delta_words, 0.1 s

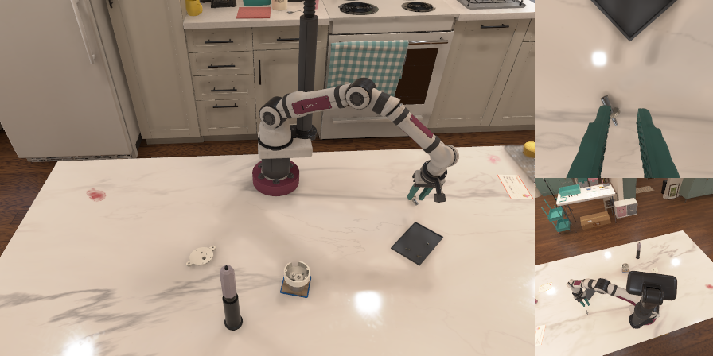R 462 894 964, -1 93 36, -100 -3 4, 26. Camera 964, -1 64 77, 100 2 0

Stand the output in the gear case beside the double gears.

R right 21 down 9 away 17 tipaway 1 ccw 8 tipright 2
